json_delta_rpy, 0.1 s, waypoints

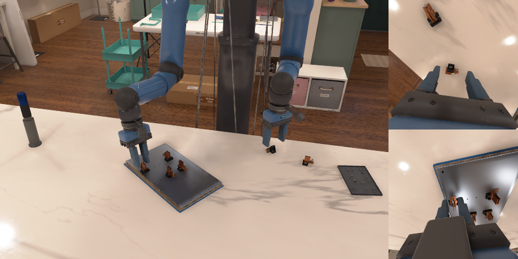R 490 -233 47, 12 19 -97, -82 58 1, 25. L 271 197 60, 1 0 -100, 68 -73 1, 62. Camera 1369 166 747, -83 -20 -52, -24 97 0

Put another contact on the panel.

{"right": {"position": {"x": 1.1, "y": -0.6, "z": 0.2}, "rotation": {"roll": -0.1, "pitch": 0.2, "yaw": 0.4}, "grip": 0.36}, "left": {"position": {"x": -0.3, "y": -0.4, "z": -0.1}}}
